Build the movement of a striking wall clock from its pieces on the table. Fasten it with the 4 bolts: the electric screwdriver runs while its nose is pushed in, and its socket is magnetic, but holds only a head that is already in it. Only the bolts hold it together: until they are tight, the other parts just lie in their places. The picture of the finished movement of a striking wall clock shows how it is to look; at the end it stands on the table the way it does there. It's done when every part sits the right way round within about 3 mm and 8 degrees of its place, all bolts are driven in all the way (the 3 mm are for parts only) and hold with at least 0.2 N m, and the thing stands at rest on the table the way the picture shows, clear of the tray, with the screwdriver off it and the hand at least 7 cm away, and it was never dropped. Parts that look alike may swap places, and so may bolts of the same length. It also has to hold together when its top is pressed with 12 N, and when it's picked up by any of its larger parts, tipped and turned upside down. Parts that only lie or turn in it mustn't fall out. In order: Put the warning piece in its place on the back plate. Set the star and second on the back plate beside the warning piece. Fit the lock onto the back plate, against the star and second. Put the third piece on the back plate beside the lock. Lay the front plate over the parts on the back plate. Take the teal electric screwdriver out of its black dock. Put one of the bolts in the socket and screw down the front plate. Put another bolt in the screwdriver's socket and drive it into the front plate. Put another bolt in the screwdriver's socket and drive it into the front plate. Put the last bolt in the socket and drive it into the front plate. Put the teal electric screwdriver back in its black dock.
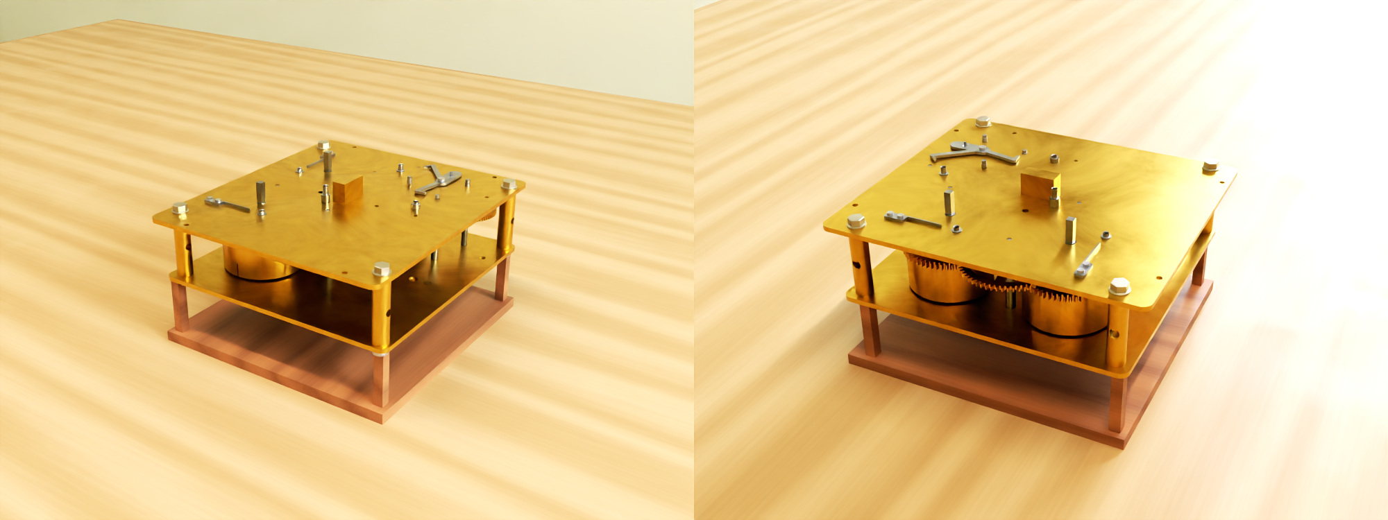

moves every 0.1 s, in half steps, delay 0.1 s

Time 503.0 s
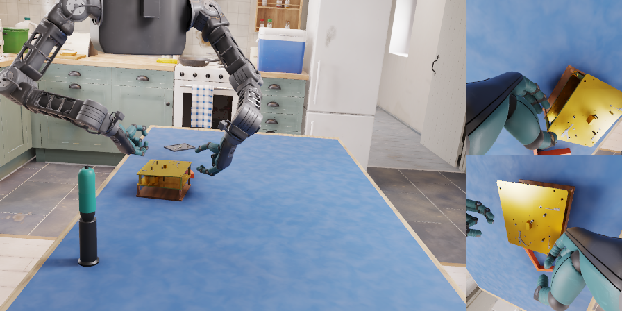C516 R435601628561496579510600498005t518532607i518561608m506543574r490540566e326566638 L479613617420530553476405517040t515481624i524426625m506426625r490460566e514556686

R487522509530520513500 L485514481498512493500
R488524507529520515500 L484514483495512494500
R488528507529522515500 L486514485495512494500
R489532509529520515500 L486512492497510495500
R488536511530520513500 L486508498
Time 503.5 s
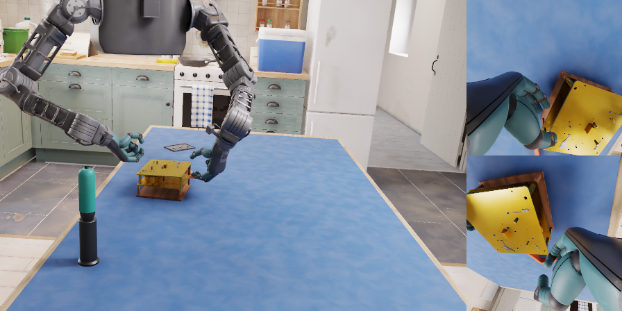C516 R432607629576485564499597524005t518532607i518561608m506543574r490540566e323567643 L476617613428535560473406523040t515481624i524426625m506426625r490460566e508553678

R491534510526518512500 L491506503499502498500
R493530508522514511500 L492504506
R496522505514510508500 L494502505
R498514501509506505500
hold
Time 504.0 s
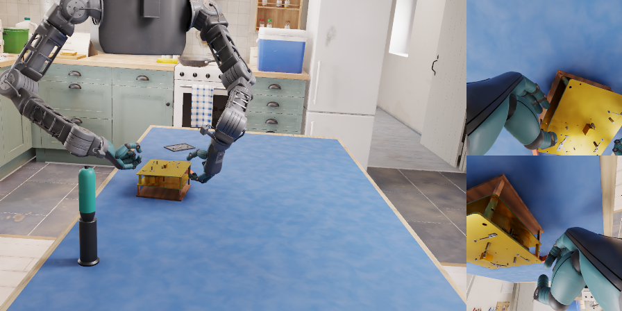C516 R431614631585482550494590543005t518532607i518561608m506543574r490540566e323568648 L474618613430537561472407524040t515481624i524426625m506426625r490460566e507554678

R500500500
R500500500500500500500
hold
hold
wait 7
L497500503
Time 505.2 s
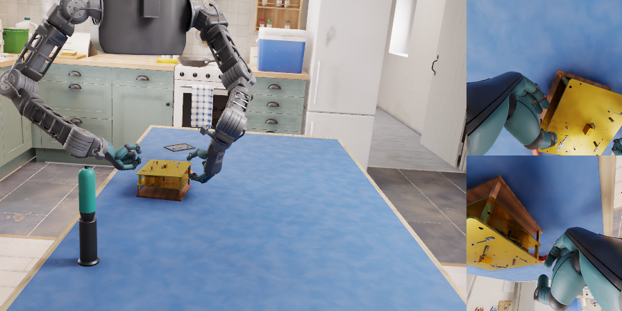C516 R431615631585481549494590544005t518532607i518561608m506543574r490540566e323569649 L474618614430537561472407524040t515481624i524426625m506426625r490460566e507554678

L492500506
L488500511
L486498512
L485498514
L486498512
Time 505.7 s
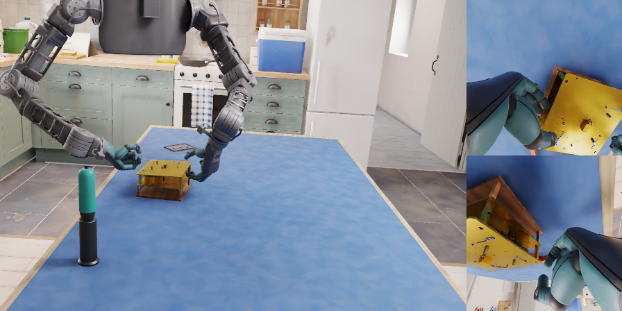C516 R431615631585481549494590544005t518532607i518561608m506543574r490540566e323569649 L471618616430537561472407524040t515481624i524426625m506426625r490460566e508556680

L491500510
L493500508
L494500507
L494500505
L495500503
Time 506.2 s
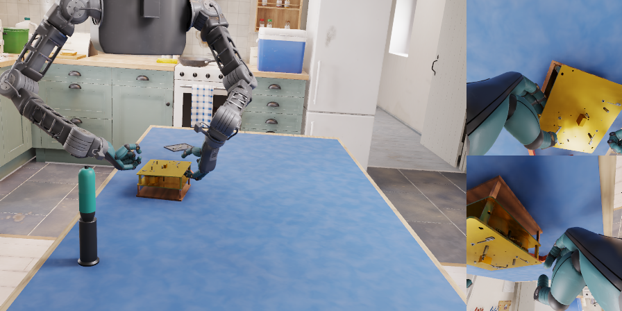C516 R431615631585482549494590544005t518532607i518561608m506543574r490540566e323569649 L469618618430537561472407524040t515481624i524426625m506426625r490460566e509558683

hold
hold
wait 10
L499500502
hold
L499500502
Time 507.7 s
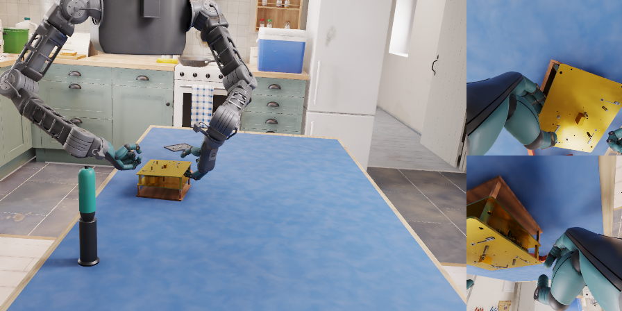C516 R431615630585481549494590544005t518532607i518561608m506543574r490540566e323569649 L468618619430537561472407524040t515481624i524426625m506426625r490460566e509558684

L499500502
L499502504500498500500
L499502504500494500500
L499500504502492501500e510500509
hold
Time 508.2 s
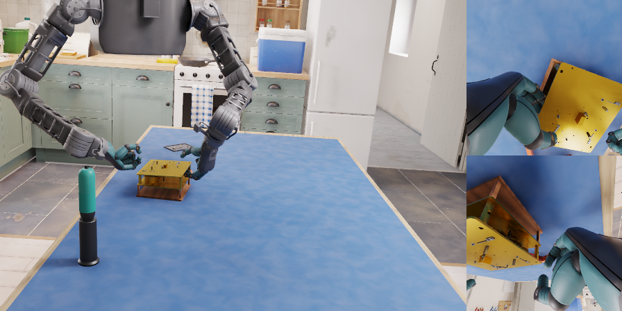C516 R431615631585482549494590544005t518532607i518561608m506543574r490540566e323569649 L468618619428537559472407523040t515481624i524425625m506426625r490460566e509558685

L500500500500500500500
L497500497500506500500
L495500496500512500500
L497498497500512500500
L498500499500508500500i499501501
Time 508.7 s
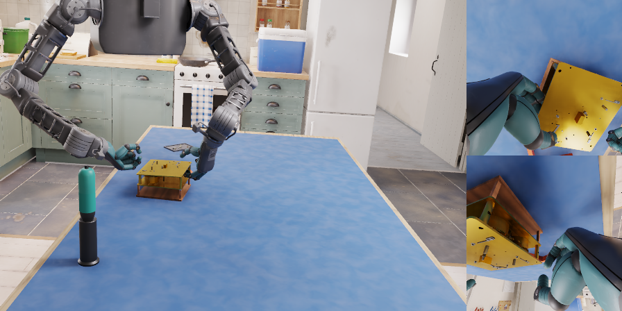C516 R431615630585481549494590544005t518532607i518561608m506543574r490540566e323569649 L467618619431536562473407524041t515481624i524425625m506425625r490460566e509557683

L499502502500500500500
L501500502500494500500
L501500502500494500500i500502500
L501500502i500502499
hold
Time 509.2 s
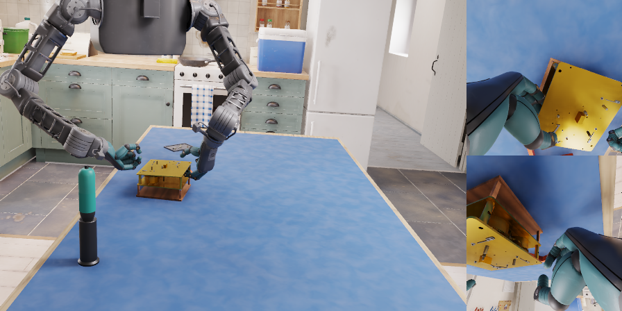C516 R431615631585481549494590544005t518532607i518561608m506543574r490540566e323569649 L468618619430536561472407524041t515481624i523425626m506425625r490460566e509557683

Li500502499
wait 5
Li500501500
hold
L499500502500496500500
L501500502500494500500
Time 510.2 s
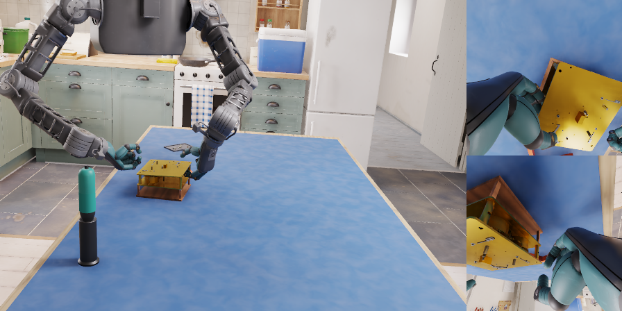C516 R431615630585482549494590544005t518532607i518561608m506543574r490540566e323569649 L468618619429536561472407523041t515481624i524426625m506425625r490460566e510558684

L501500502500494500500
L500500500500496500500
L498502499500502500500
L496502499499510502500
L495500496499512502500
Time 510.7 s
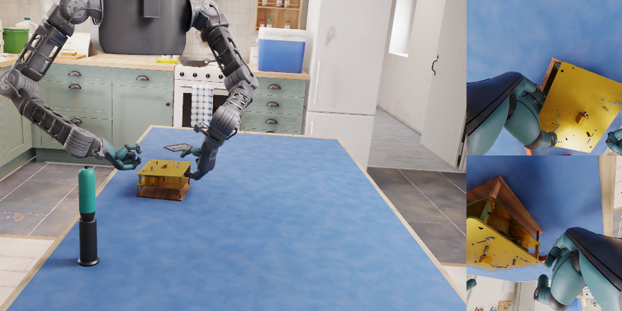C516 R431615631585481549494590544005t518532607i518561608m506543574r490540566e323569649 L468618619429536560472407523040t515481624i524426625m506425625r490460566e510558685

L497500495500510500500
L500500500501502498500
L501500502500494500500
hold
L501500502500496500500
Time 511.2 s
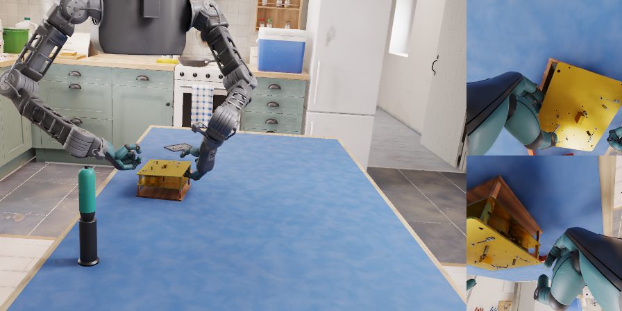C516 R431615631585481549494590544005t518532607i518561608m506543574r490540566e323569649 L468618619430536562473407524040t515481624i524426625m506425625r490460566e509557683

hold
hold
Li501500500
hold
Li500500501
Li499500500
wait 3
L500500500500496500500i500501500
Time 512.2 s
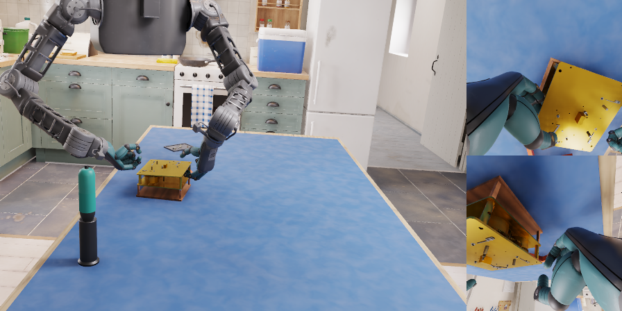C516 R431615630585482549494590544005t518532607i518561608m506543574r490540566e323569649 L468618619430536561473407524041t515481624i524425625m506425625r490460566e509558684

L501500502500494500500
L501500502500494500500
L499500502
L496500499500506500500
L495498496500512500500
